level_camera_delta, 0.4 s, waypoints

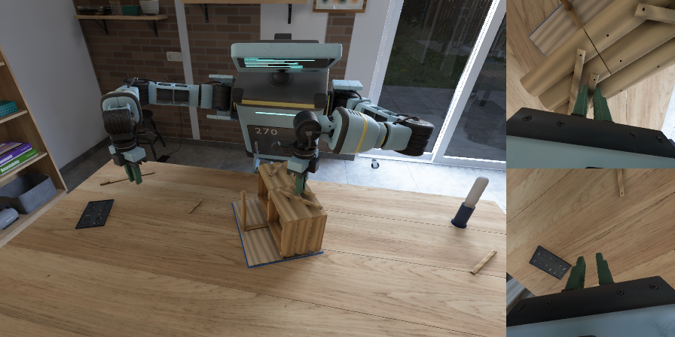R -397 526 752, 0 100 1, 87 0 -49, 21. L 147 516 687, 1 100 0, 56 0 83, 12. Base. Camera 1468, 0 54 84, 100 0 0

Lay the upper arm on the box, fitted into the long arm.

R500500500500500501500 L502508503500498500497 B500499500
